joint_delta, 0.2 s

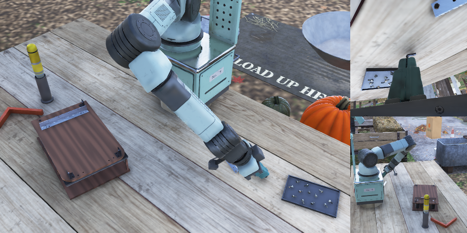R joints -20 77 46 103 -22 21 -79, 145 420 35, -53 34 -78, -62 -78 9, 0. Camera 835 707 871, -56 -51 -66, -67 75 -1

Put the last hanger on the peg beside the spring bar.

R580587558492476514408499
